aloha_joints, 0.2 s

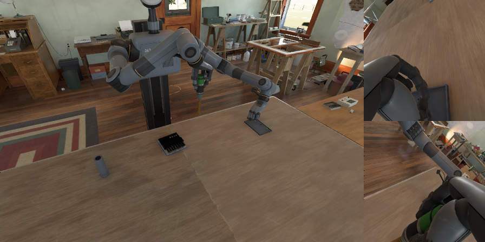R joints 73 26 -36 92 99 -93 -35, 504 83 354, 0 0 -100, -38 93 1, 26, tips 17 17 124, 24 58 125, 6 60 124, -14 43 56. L joints 8 53 2 78 88 -80 -75, 500 474 29, 2 -1 -100, -44 90 -2, 0, tips 17 -39 107, 24 -52 109, 6 -44 68, -13 -41 61. Torso joints 646. Base. Camera 1181 -288 722, -74 30 -60, 38 92 -2
[0.142, 0.933, 0.034, 1.362, 1.543, -1.399, -1.311, 0.00, 0.017, -0.039, 0.107, 0.024, -0.052, 0.109, 0.006, -0.044, 0.068, -0.013, -0.041, 0.061, 1.266, 0.456, -0.633, 1.607, 1.734, -1.629, -0.605, 0.27, 0.017, 0.017, 0.124, 0.024, 0.058, 0.125, 0.006, 0.060, 0.124, -0.014, 0.043, 0.056, 0.646, 0.000, 0.000, 0.000]

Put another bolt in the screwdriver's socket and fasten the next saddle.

[0.041, 0.909, 0.090, 1.517, 1.557, -1.339, -1.335, 0.00, 0.018, -0.043, 0.105, 0.024, -0.048, 0.107, 0.006, -0.044, 0.068, -0.013, -0.041, 0.061, 1.267, 0.457, -0.632, 1.610, 1.734, -1.630, -0.602, 0.12, 0.019, 0.046, 0.116, 0.024, 0.046, 0.120, 0.006, 0.044, 0.115, -0.013, 0.043, 0.056, 0.646, 0.000, 0.000, 0.000]
